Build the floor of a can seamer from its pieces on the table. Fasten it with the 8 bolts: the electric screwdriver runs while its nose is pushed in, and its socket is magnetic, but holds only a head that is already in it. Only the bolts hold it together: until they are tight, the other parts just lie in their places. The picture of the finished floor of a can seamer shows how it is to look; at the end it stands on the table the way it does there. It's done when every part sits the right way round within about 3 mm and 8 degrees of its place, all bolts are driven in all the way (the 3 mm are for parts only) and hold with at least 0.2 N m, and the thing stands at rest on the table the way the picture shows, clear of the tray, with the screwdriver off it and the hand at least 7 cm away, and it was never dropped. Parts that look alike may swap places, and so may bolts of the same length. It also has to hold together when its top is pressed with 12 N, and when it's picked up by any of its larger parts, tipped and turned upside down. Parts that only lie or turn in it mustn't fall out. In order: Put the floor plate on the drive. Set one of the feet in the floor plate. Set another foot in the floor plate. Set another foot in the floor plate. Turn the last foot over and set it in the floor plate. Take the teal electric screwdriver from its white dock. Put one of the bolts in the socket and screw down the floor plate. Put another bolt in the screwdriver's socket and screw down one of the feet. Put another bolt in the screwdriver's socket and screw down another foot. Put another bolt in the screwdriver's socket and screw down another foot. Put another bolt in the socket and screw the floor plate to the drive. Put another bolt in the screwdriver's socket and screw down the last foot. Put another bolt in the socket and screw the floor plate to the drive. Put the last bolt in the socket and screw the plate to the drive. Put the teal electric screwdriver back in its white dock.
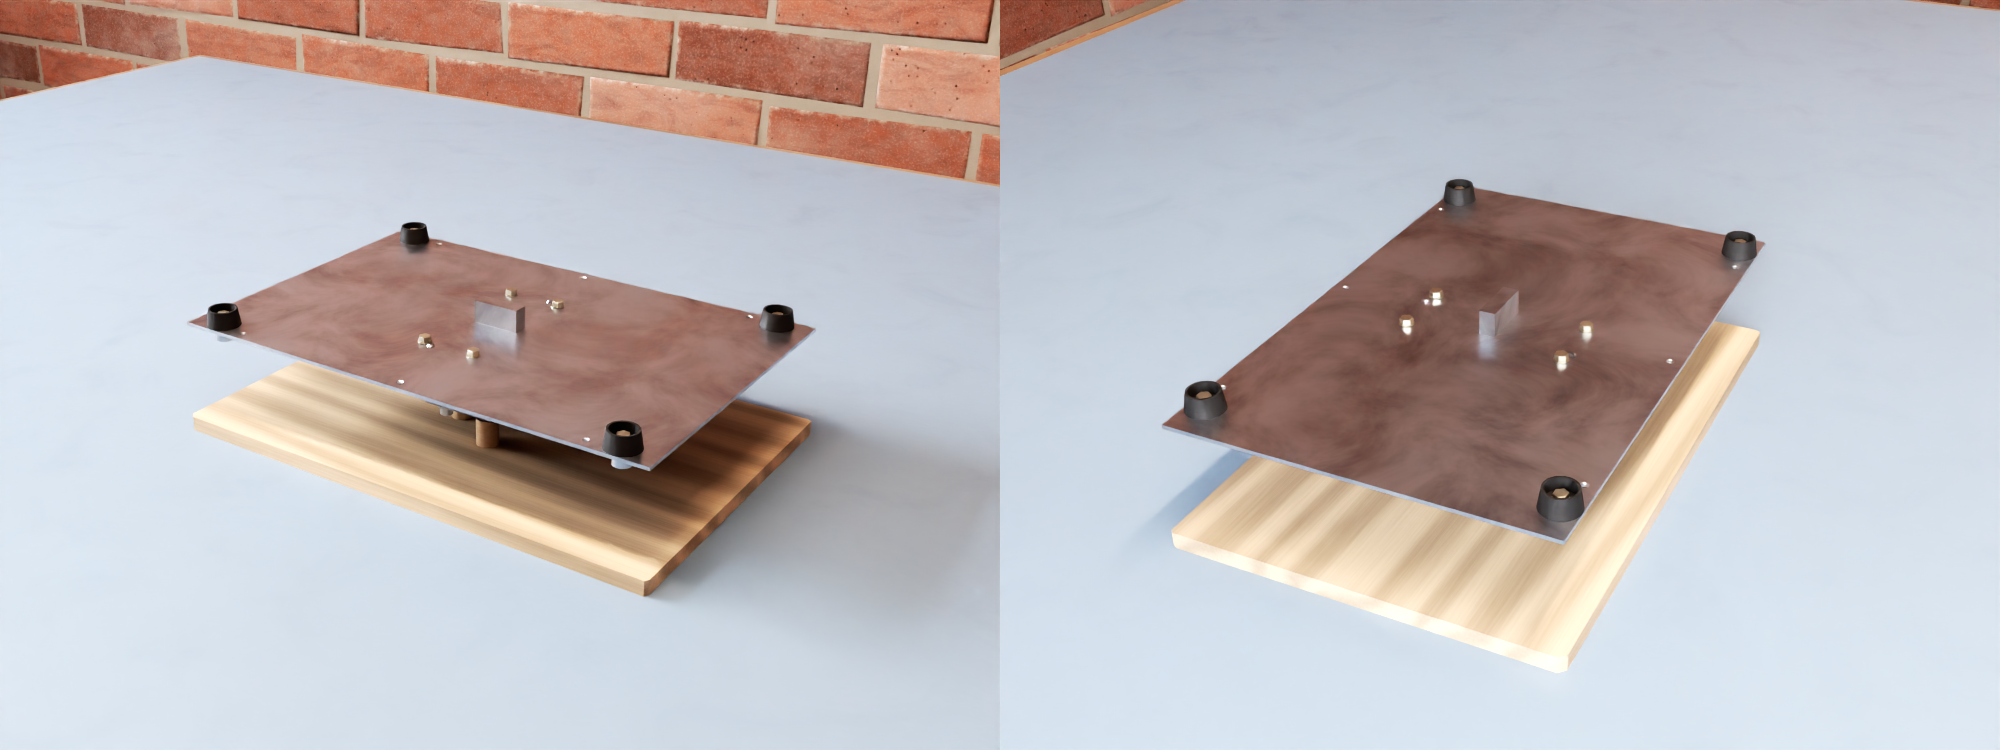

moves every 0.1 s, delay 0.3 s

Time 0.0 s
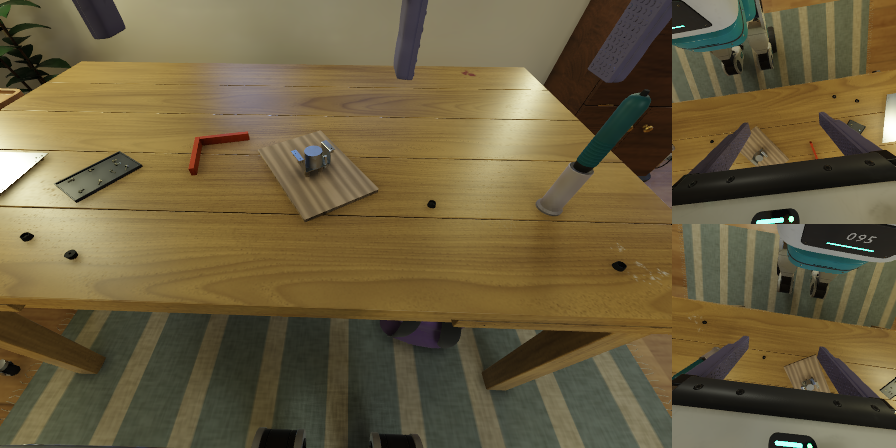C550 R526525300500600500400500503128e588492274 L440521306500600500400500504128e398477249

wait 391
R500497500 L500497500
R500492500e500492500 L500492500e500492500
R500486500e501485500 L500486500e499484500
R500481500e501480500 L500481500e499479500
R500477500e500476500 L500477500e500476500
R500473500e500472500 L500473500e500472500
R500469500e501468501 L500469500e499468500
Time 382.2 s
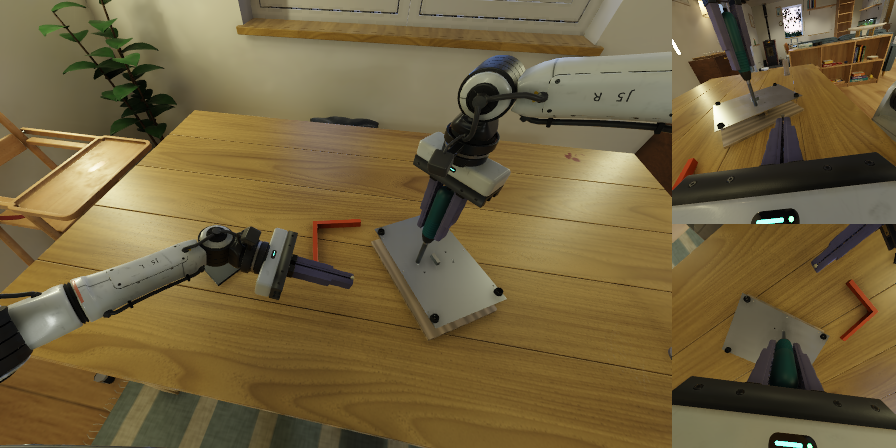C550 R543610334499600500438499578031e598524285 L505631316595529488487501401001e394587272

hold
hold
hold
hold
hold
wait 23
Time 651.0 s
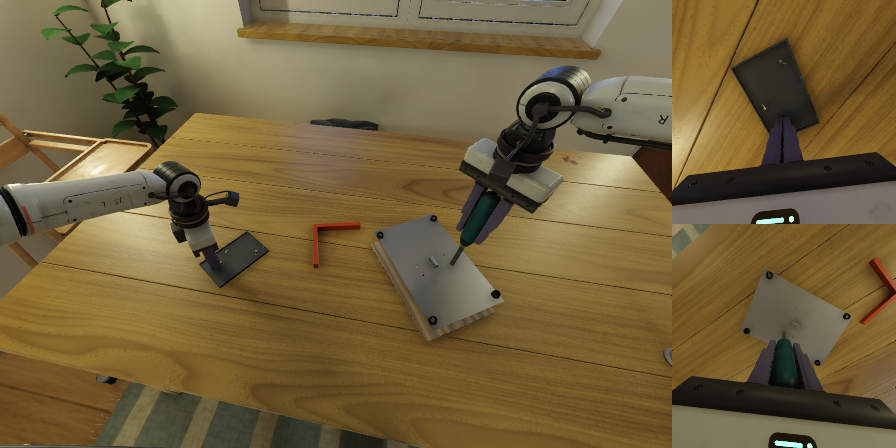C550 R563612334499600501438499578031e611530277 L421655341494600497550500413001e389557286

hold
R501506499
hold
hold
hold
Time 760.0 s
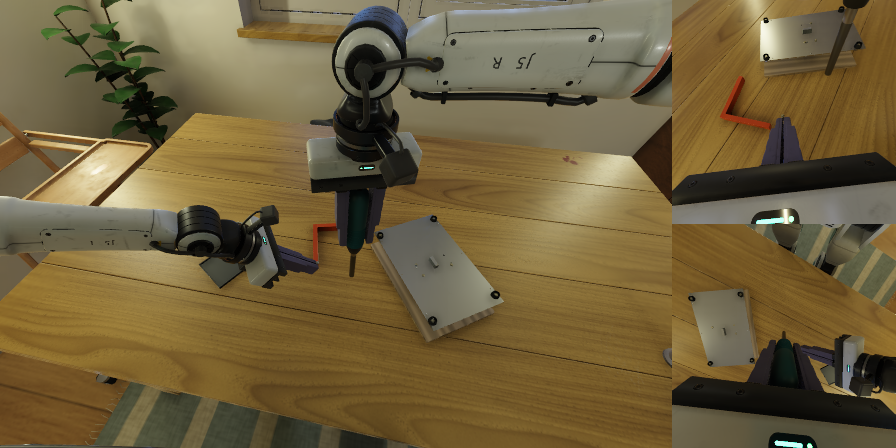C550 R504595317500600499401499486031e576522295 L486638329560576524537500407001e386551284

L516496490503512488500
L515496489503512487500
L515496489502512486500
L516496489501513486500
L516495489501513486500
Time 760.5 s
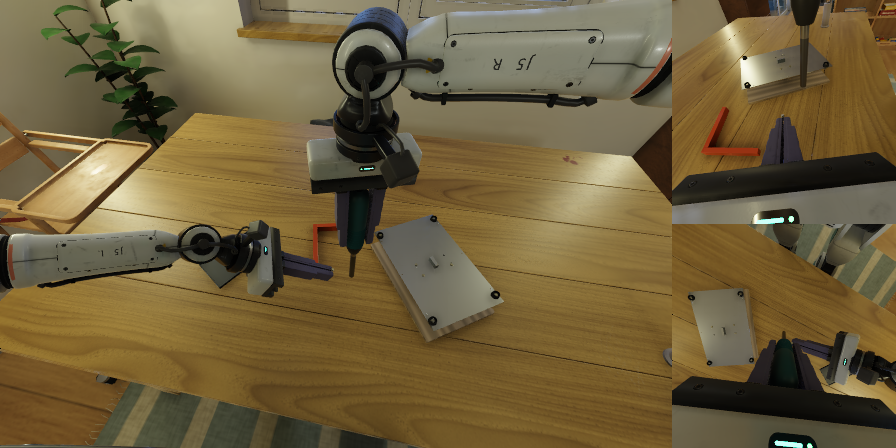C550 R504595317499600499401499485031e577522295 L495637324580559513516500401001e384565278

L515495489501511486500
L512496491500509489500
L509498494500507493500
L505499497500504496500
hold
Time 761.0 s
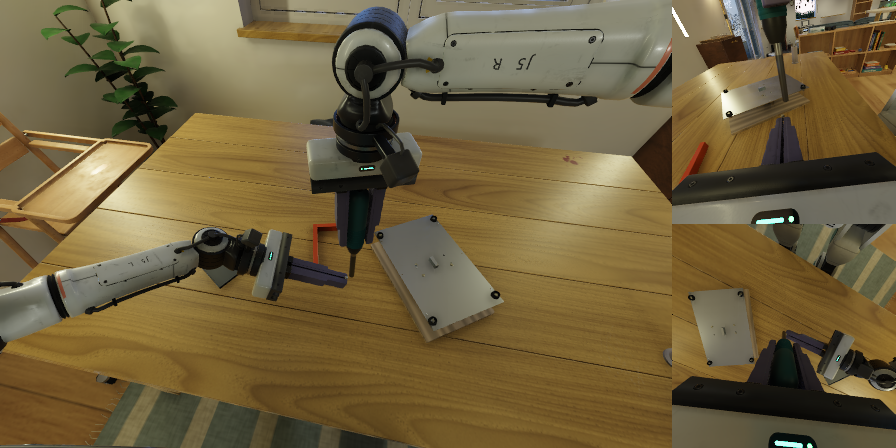C550 R504595317499600499401499486031e576522295 L503635318593536494494500400001e391583272

L500500499
hold
hold
hold
hold
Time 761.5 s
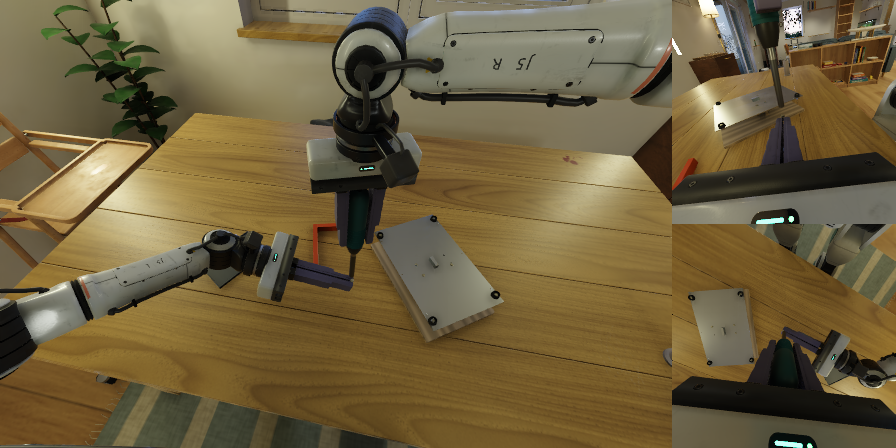C550 R504595317499600499401499485031e576522295 L505634317595529488487501401001e395586273

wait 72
R500504500
R501510500
R501510500
R501506500
R500504500 L500499500
R500504500500501500500
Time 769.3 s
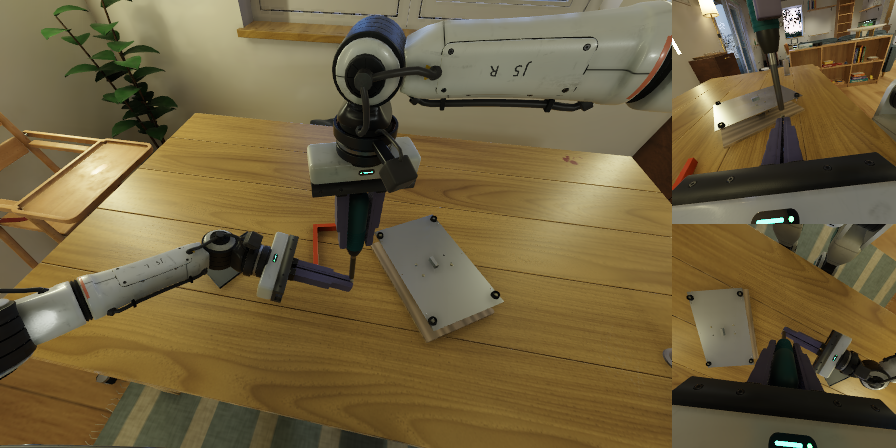C550 R505598317500600499401499485031e577524295 L505634317595529488487501401001e395586273

R500503500500511500500
R500501499500524500500
R500500499500532500500
R500500500500534500500
R500500500500534500500
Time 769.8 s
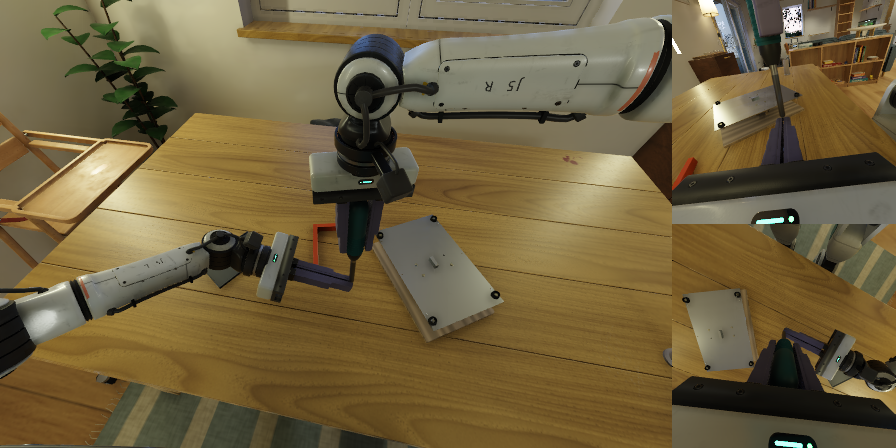C550 R505600317499600499400499492031e577525295 L505634317595529488487501401001e394586273

R500500500500535500500e498493499
R500500500500535500500
R499499500500534500500
R499499500500534500500
R500499500500535500500
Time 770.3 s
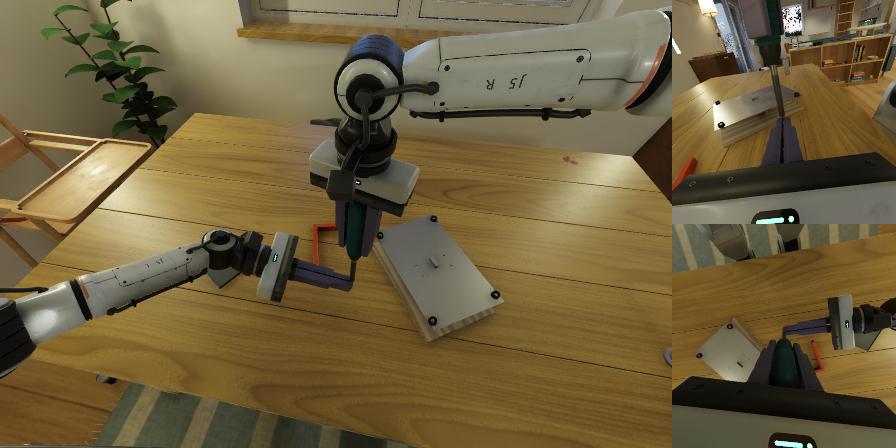C550 R505601317499600500419500559031e576522295 L505634317595529488487501401001e395586273

R500499500500535501500
R500499500500534501500e499492498
R500499500500534500500
R500499500500534500500
R500500500500534500500
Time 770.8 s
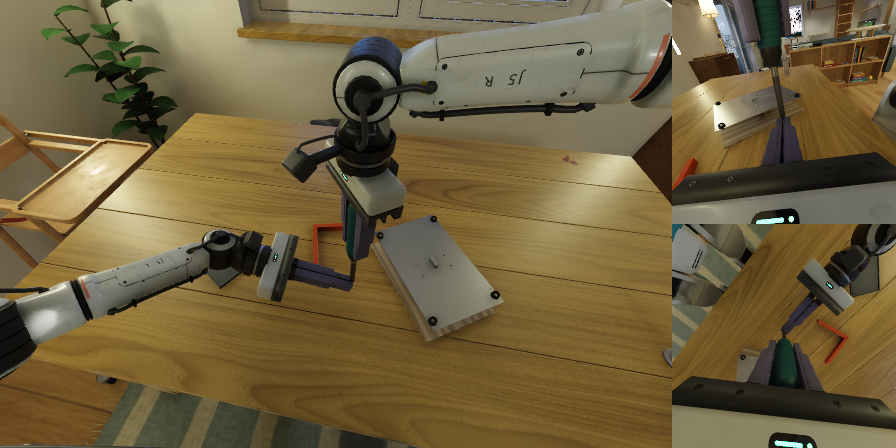C550 R505601317499600500465500594031e576520294 L505634317595529488487501401001e395586273

R500500500500534500500
R500499500500524500500
R500499499500510500500
R500499499
hold
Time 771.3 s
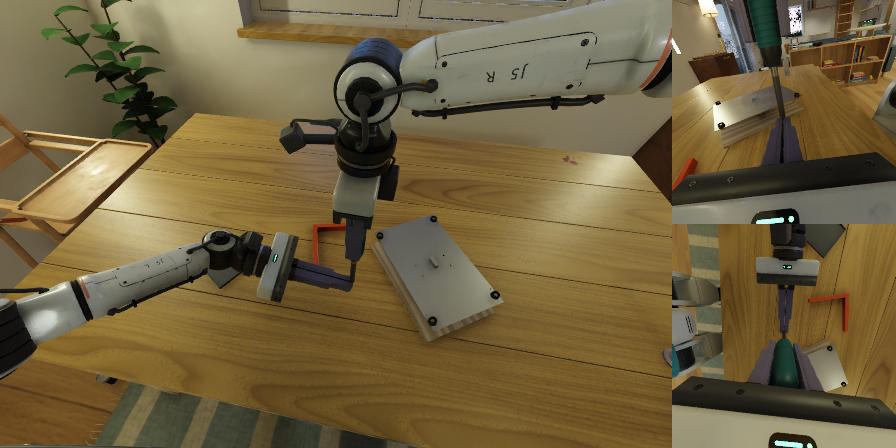C550 R505601317499600500528500596031e575517293 L505634317595529488487501401001e395586273

R500499500500500500500
hold
hold
hold
hold
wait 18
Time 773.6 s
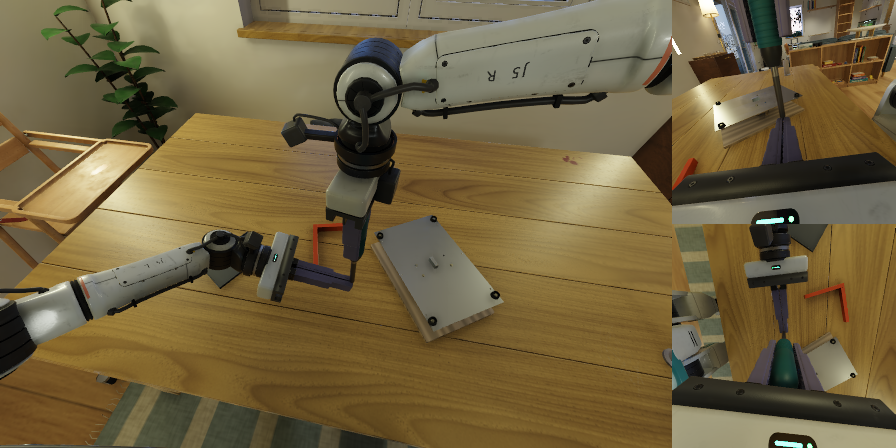C550 R505601317499600501537500593031e575516293 L505634317595529488487501401001e395586273

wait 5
R500500500500498500500
R500500499500495500500
R500500499500492500500
R500500500500491500500
R500501500500493500500
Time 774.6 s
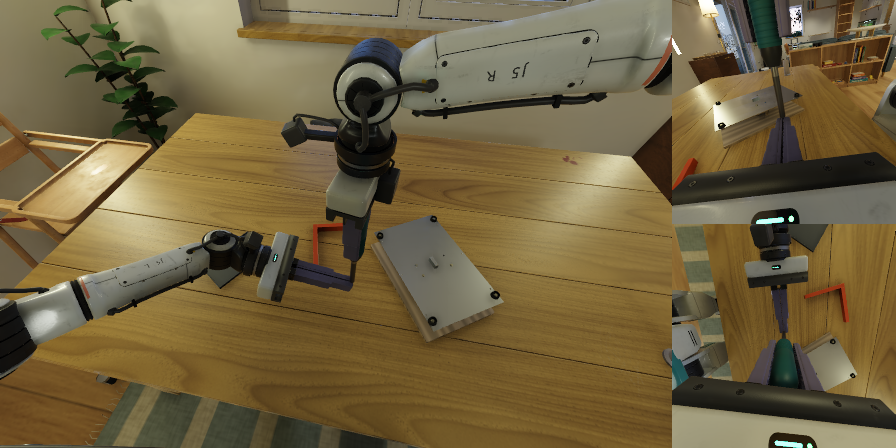C550 R505601317499600501536500593031e575517293 L505634317595529488487501401001e395586273

R500500500500496500500
L500499500500500500514
L500499500500500500507
hold
hold
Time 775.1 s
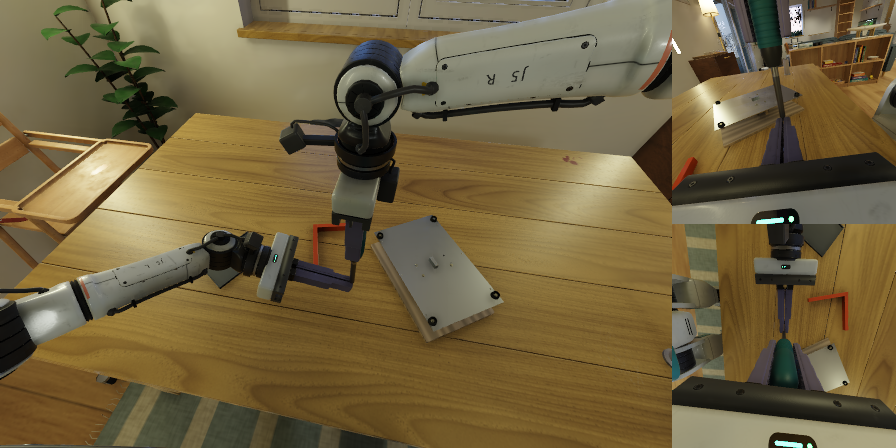C550 R505601317499600501524499597031e575517294 L505634317595529488487501401001e394586273

R499498500
R499496500
R499491500
R500485500
R506483503500497500500
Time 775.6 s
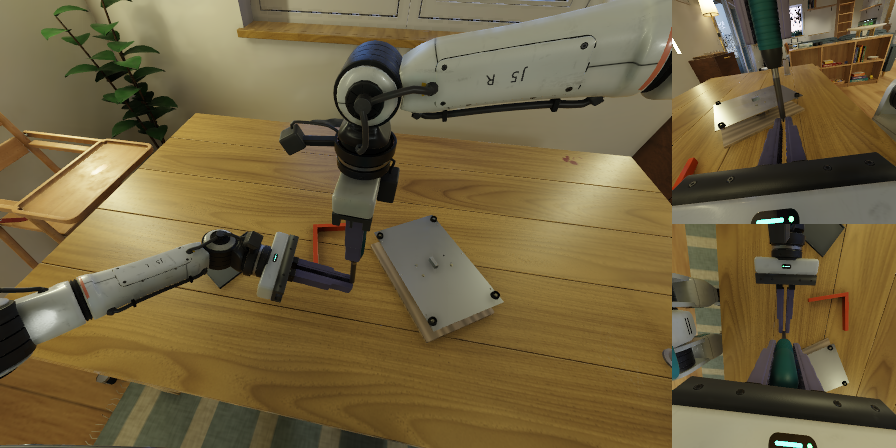C550 R505601317499600501524499597031e575517294 L505634317595529488487501401007e394586273

R517487507500491500500
R527493511500487500500 L497500499500500502500
R534498513500484500500e524502493 L490501498501501505500
R536500515500482499500 L480500497502502510500
R536499516500482499500 L471500495502502515500
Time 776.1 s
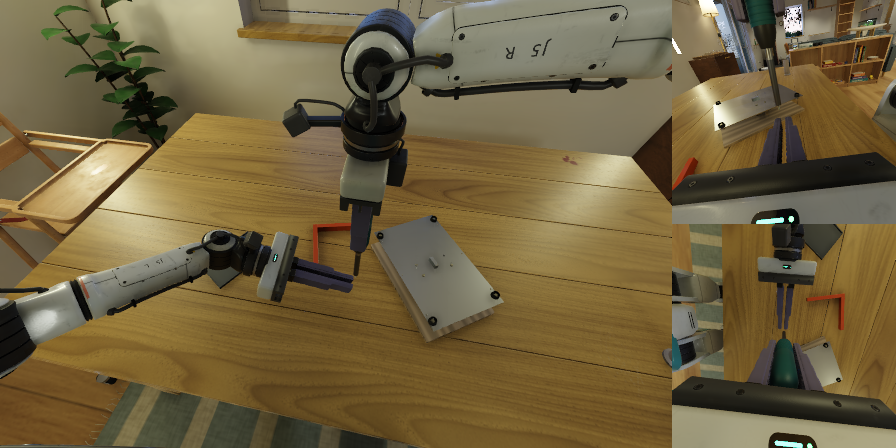C550 R510595319499600501515499599031e581516291 L505634317595530488487501401007e394586273

R536500516500482500500 L466500494502502517500
R536500516500482500500 L465499494503503518500
R536501515500482499500 L465499494503503519500
R536501514500482499500 L464500493503503519500
R537501514500482500500 L463500493503503518500
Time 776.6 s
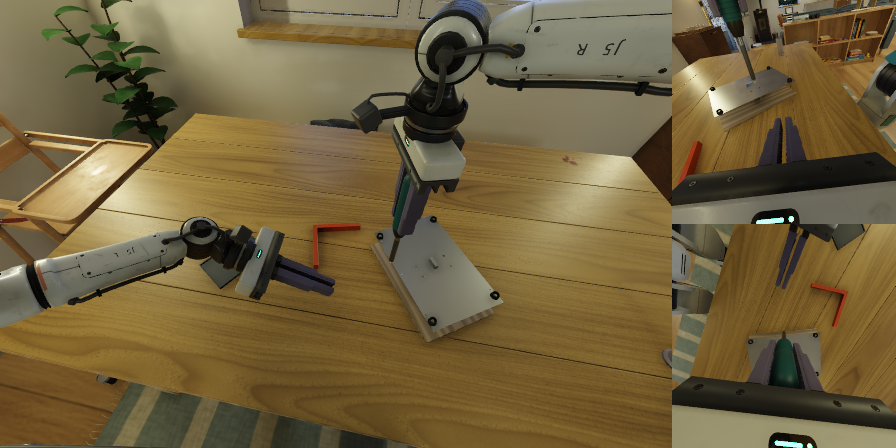C550 R527595327499600501485499599031e592519288 L493635315586549487485501401007e386575273

R537501515500482500500 L464499493503503518500
R537504515500483500500 L464498493503503518500e491475498
R535507514500485499500 L463498494503503518500
R529511512500489499500 L463497494504503519500
R520513509501494500500 L463497493504503519500
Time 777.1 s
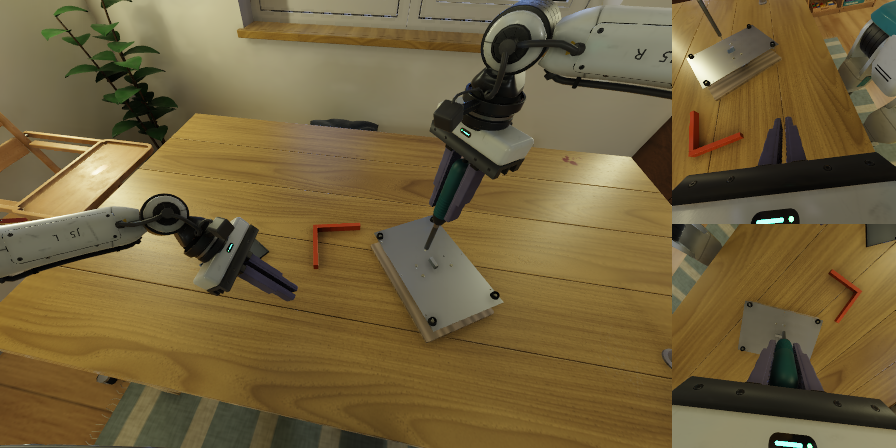C550 R547596335499600500453499588031e602523283 L473634311564576488479501402007e377560272

R511511505 L462496494504503518500
R505505502 L461496494504503518500
L461497494504503518500
L462497494504503518500
L466497495504502517500
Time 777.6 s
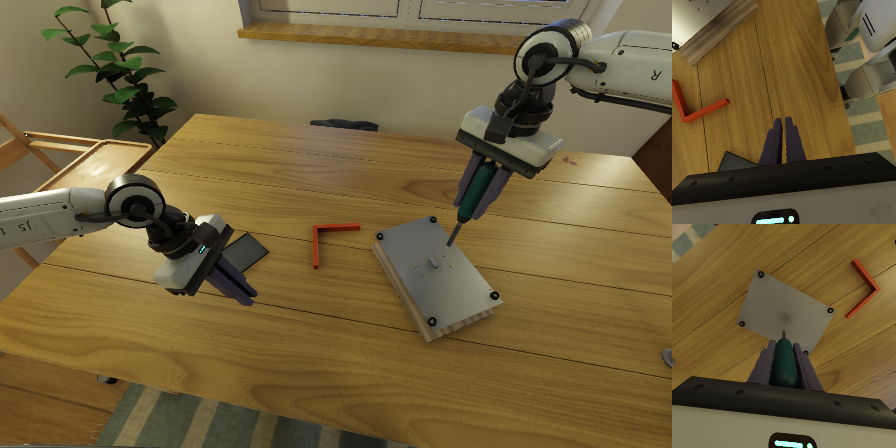C550 R561603341499600500438499579031e606528280 L453633308534594492474501403007e372550269

L472497496504502514500
L481498497502501509500
L491499499
L498500500500500501500
hold
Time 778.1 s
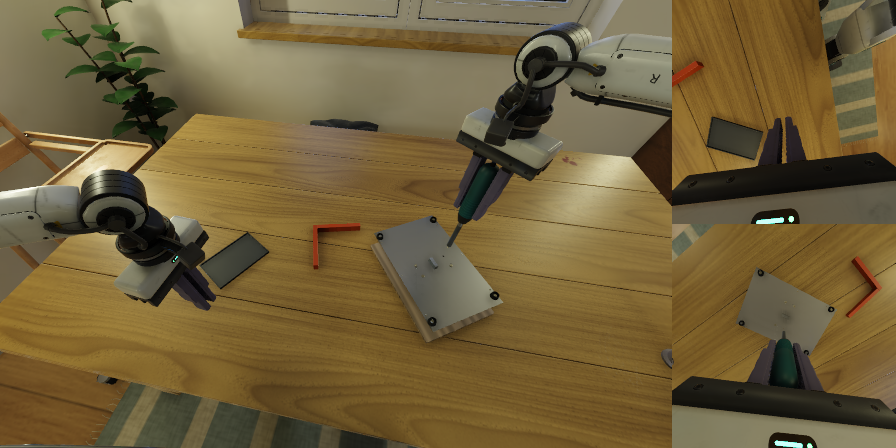C550 R561603341499600500438499579031e606528280 L432631305502600500470500405007e370546266

hold
hold
hold
hold
hold
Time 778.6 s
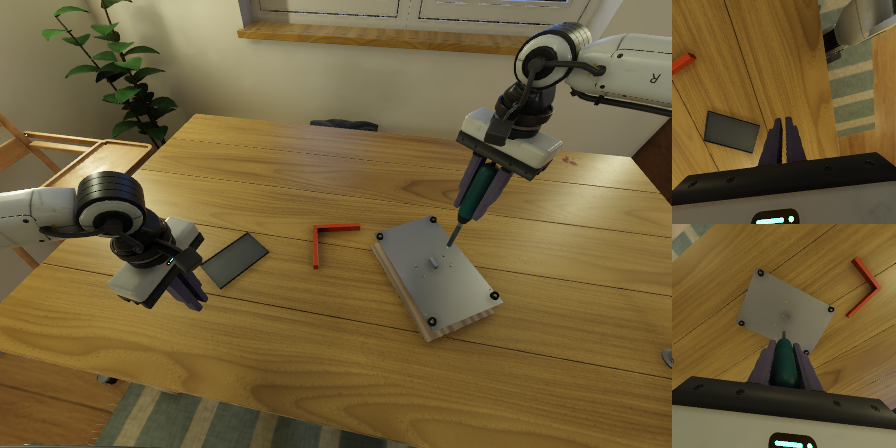C550 R561603341499600500438499579031e606528280 L431631305500600500470500405007e370546266

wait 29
R500501499
R499508498
R499513498
R500512499e498501501
R500508499 Le500497501
R500504499
R499502500
R500502500
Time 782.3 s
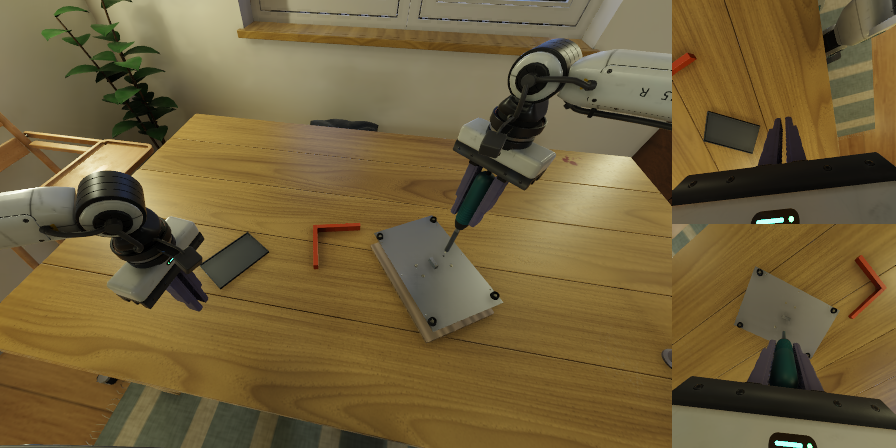C550 R561607340499600500438499579031e606528280 L431630305500600500470500405007e370545266

R499502500
R500502500
R500503500
R500503500
R500502500
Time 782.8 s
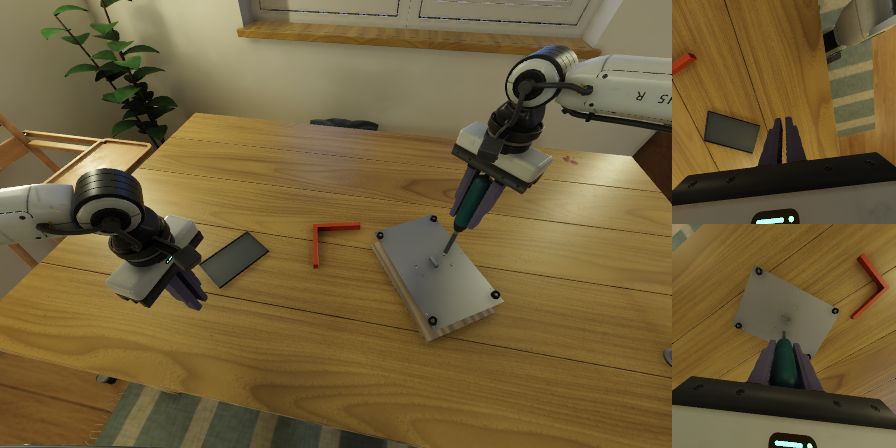C550 R561609340499600500439499579031e606529281 L431630305500600500470500405007e370545266

hold
hold
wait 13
R500500501
R499500501
R498500500
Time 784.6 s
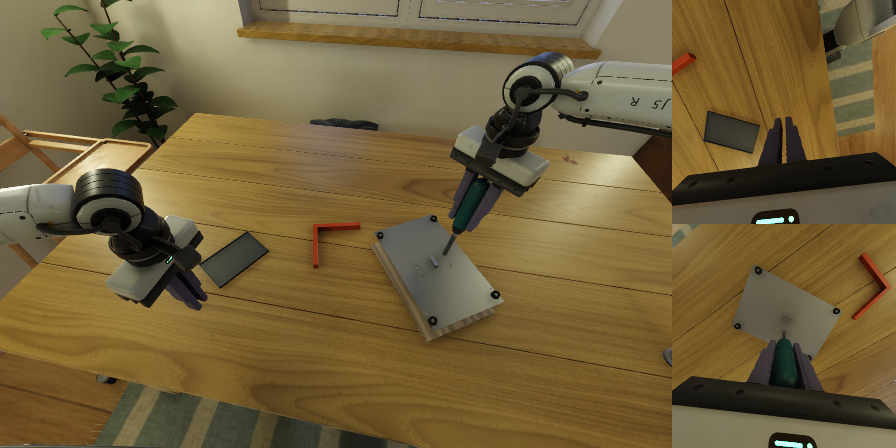C550 R561611340499600500438499579031e606530281 L431630305500600500470500405007e370545266

R498500499
R499500498
R501500498
R502500499
R501500501
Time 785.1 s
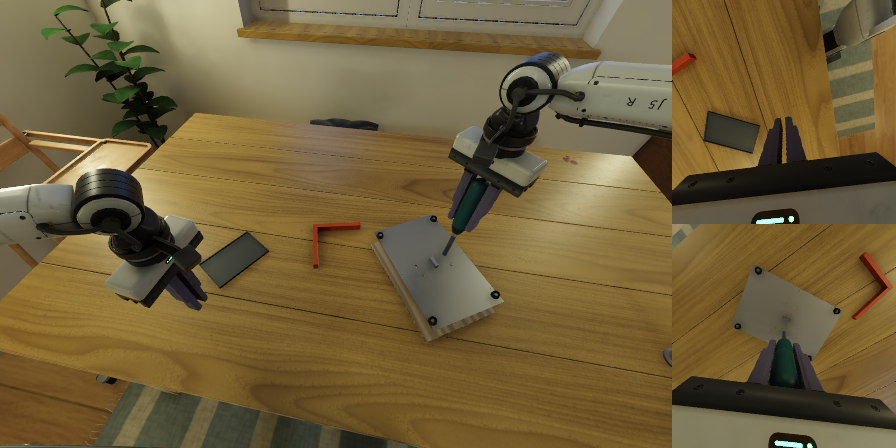C550 R560611340500600501438499579031e606530281 L431630305500600500470500405007e370545266

R501500502
R500501502
R498501501
R498501500
R498501499
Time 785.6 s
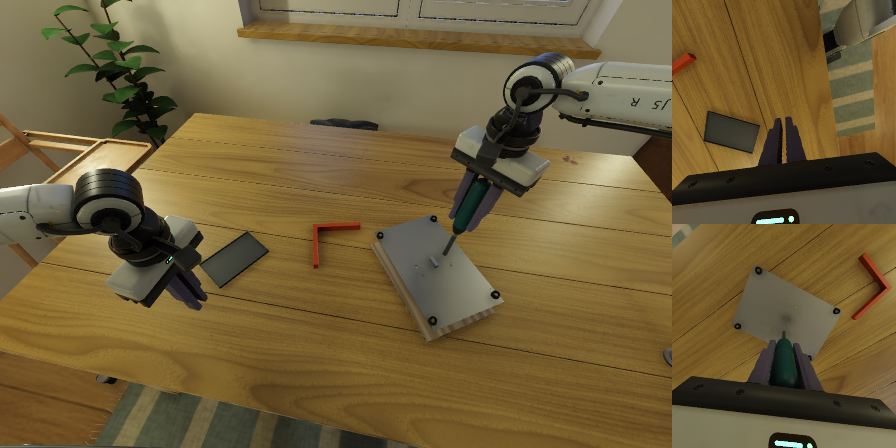C550 R561611340499600500438499579031e606530281 L431630305500600500470500405007e370545266

R500501499
R501501499
R501503499
R500504499
R500505499
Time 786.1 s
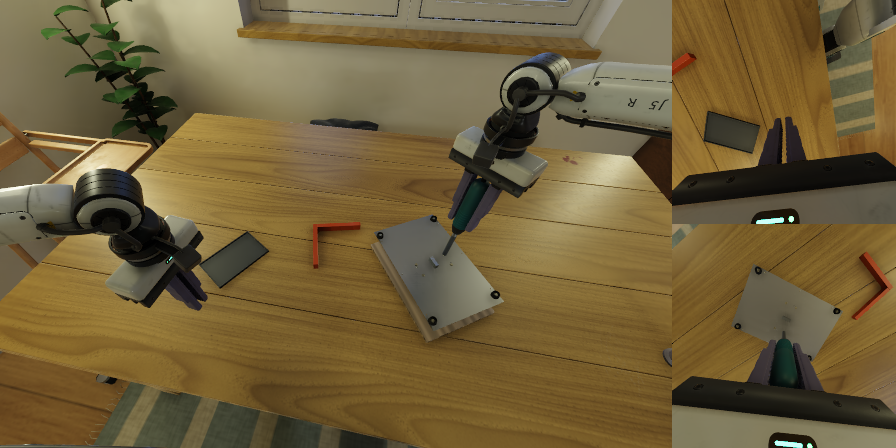C550 R561611340499600501438499579031e606530281 L431630305500600500470500405007e370545266

R500506499
hold
hold
R500505499
hold
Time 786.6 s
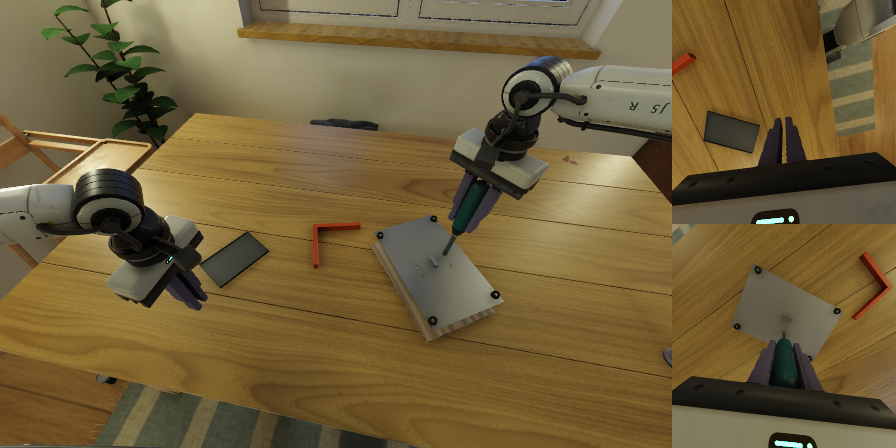C550 R561612340499600501438499579031e607530281 L431630305500600500470500405007e370545266

hold
R500505498
hold
hold
hold
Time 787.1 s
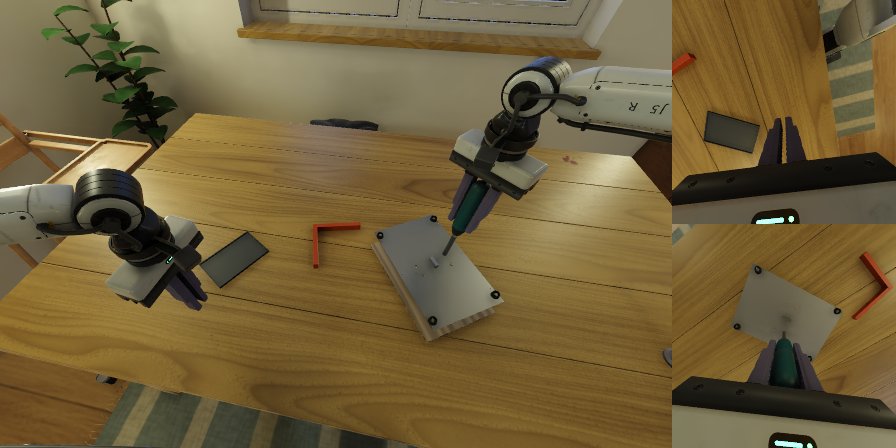C550 R561612340499600501439499579031e607530281 L431630305500600500470500405007e370545266

R501505499
hold
R501505498
hold
hold
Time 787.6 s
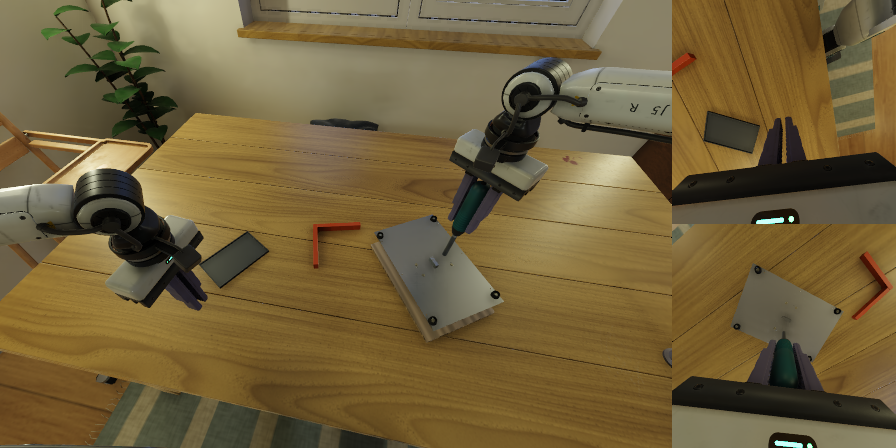C550 R561612340499600501438498579031e607530281 L431630305500600500470500405007e370545266

R501505499
hold
R501505498
hold
hold
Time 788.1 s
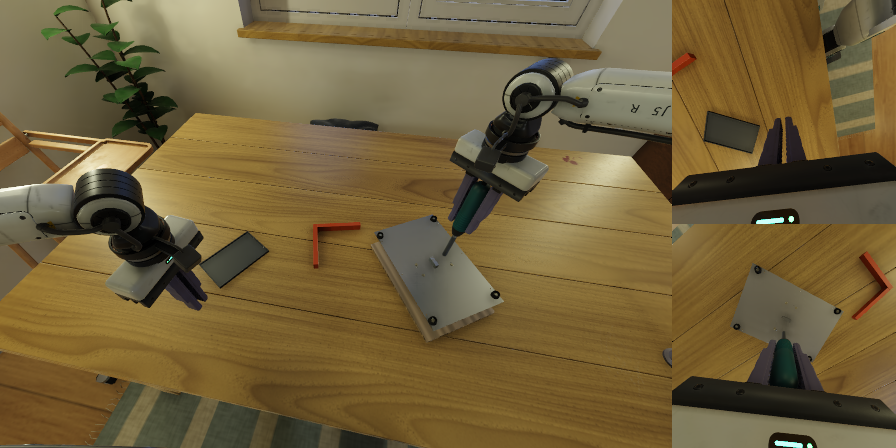C550 R561612340499600501438498579031e607531281 L431630305500600500470500405007e370545266

hold
R501505499
hold
R501506498
hold
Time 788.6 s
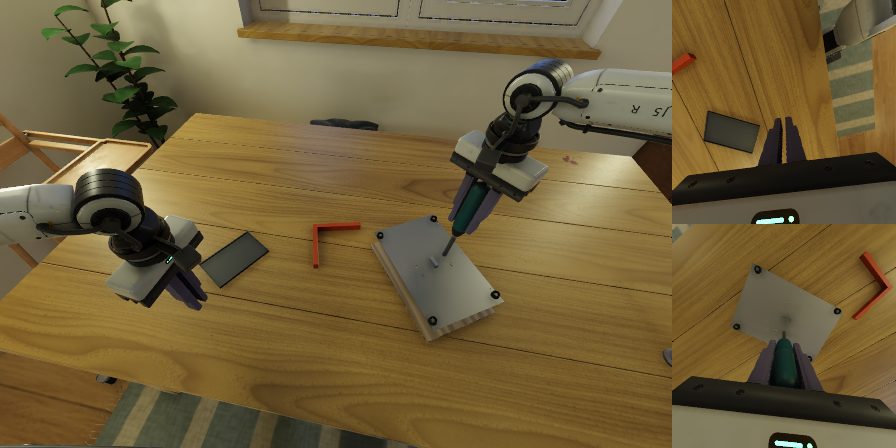C550 R561612340499600501438498579031e607531280 L431630305500600500470500405007e370545266

hold
hold
hold
hold
hold
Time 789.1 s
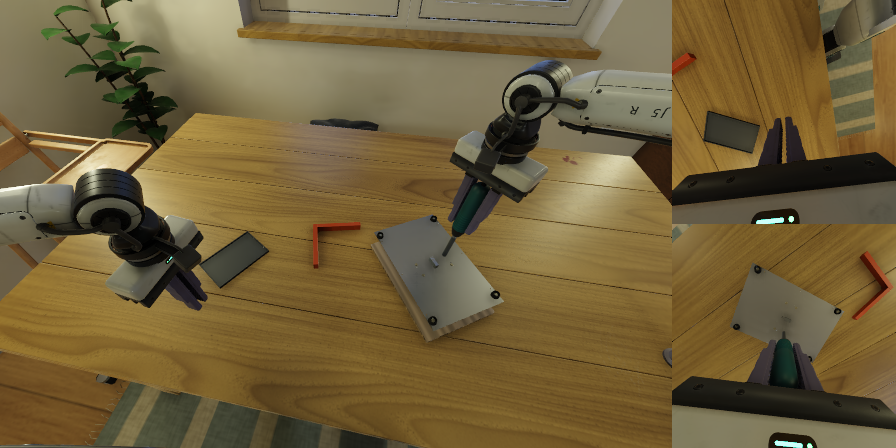C550 R561613340499600502438498579031e607531280 L431630305500600500470500405007e370545266

hold
hold
hold
hold
hold
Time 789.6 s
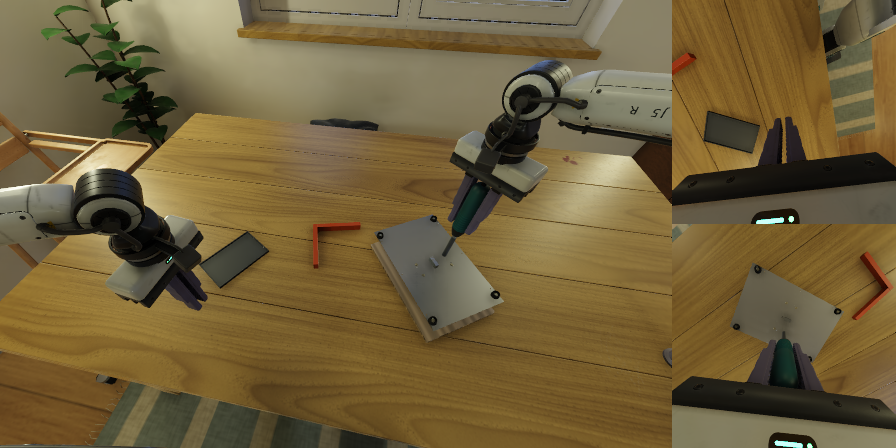C550 R561613340499600502438498579031e607531280 L431630305500600500470500405007e370545266

hold
hold
hold
hold
hold
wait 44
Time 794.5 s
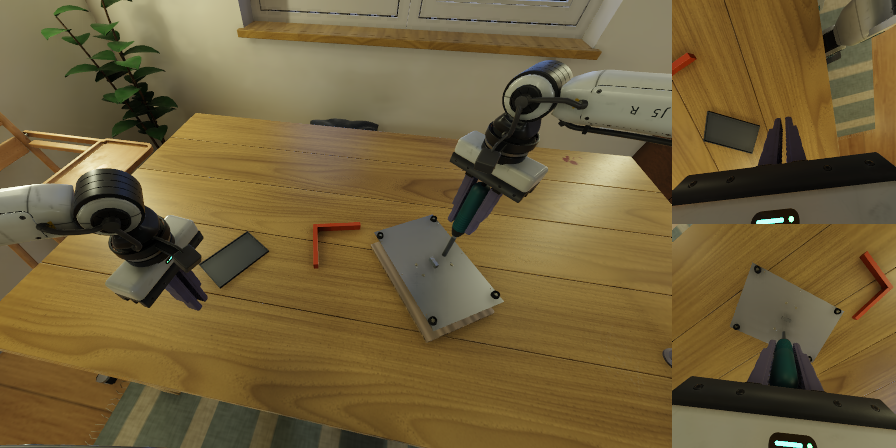C550 R561613340499600502438498579031e607531280 L431630305500600500470500405007e370545266

R501503498
R500501499
R500500500
R500500500
R500500500
R500500500
R500501499
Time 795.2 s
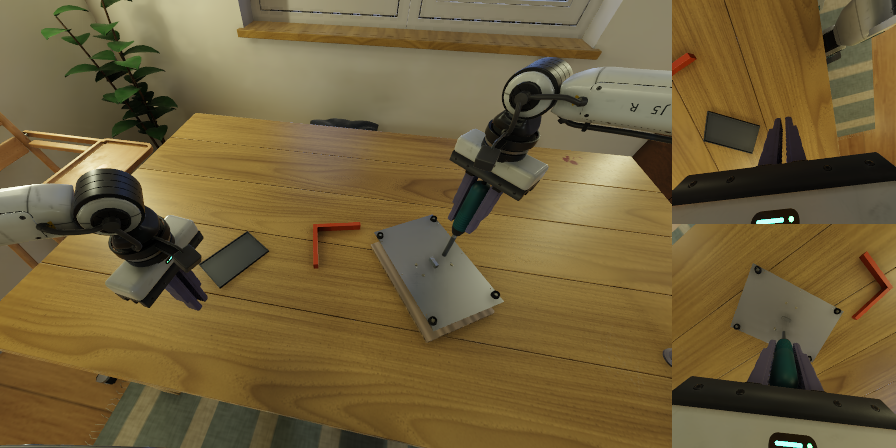C550 R561612340499600501439499579031e607530281 L431630305500600500470500405007e370545266

R500503498
R501506498
R502508498 L500500500
R502507498
hold
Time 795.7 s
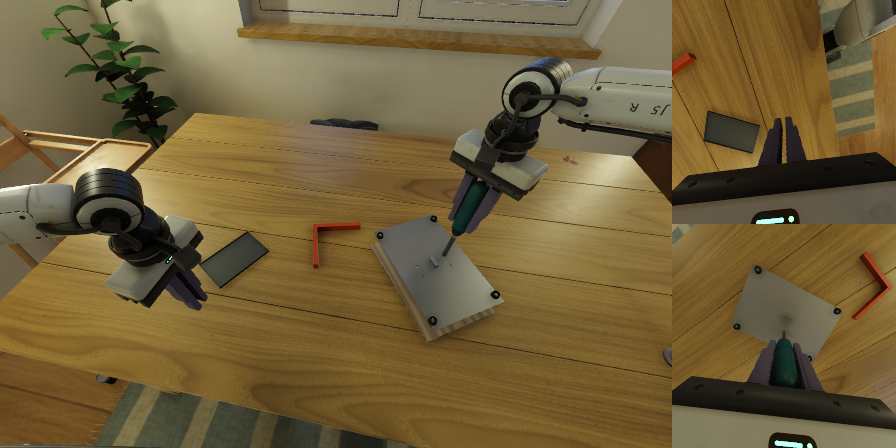C550 R561612340499600501438498579031e607530281 L431630305500600500470500405007e370545266

hold
hold
hold
hold
hold
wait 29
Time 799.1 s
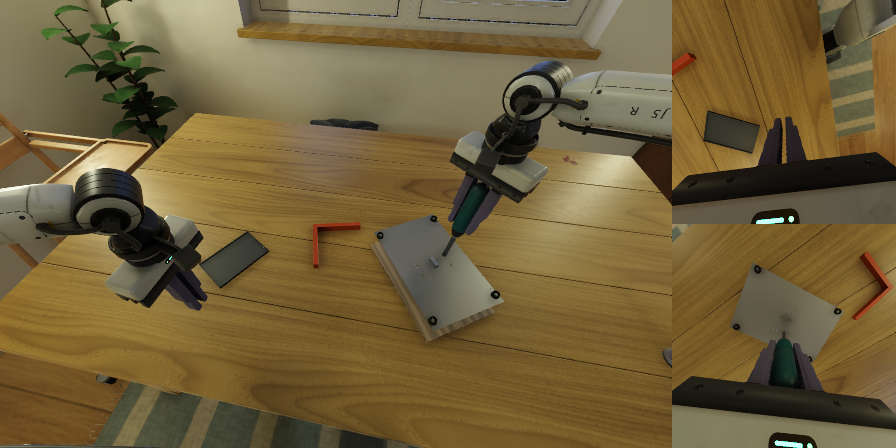C550 R561613340498600502438498579031e607531280 L431630305500600500470500405007e370545266

hold
hold
hold
hold
hold
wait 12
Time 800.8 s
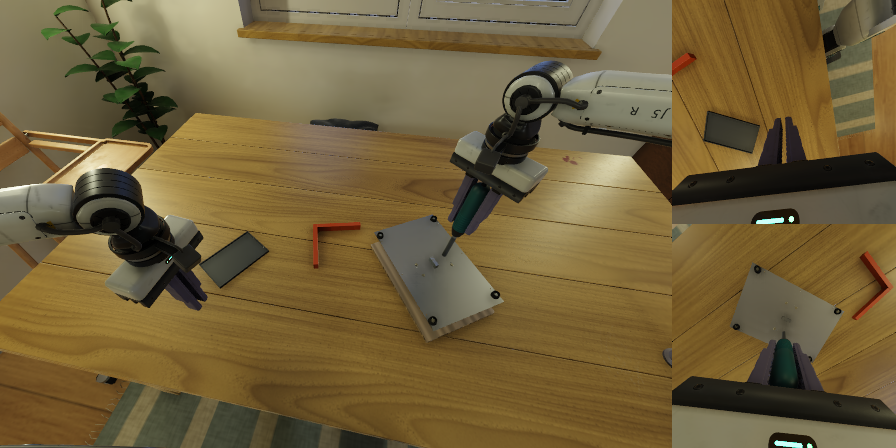C550 R561613340498600502438498579031e607531280 L431630305500600500470500405007e370545266

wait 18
R501504498
R501499499
R500494500
R500488501
R500478500
R502467499
R508465496
R522472488
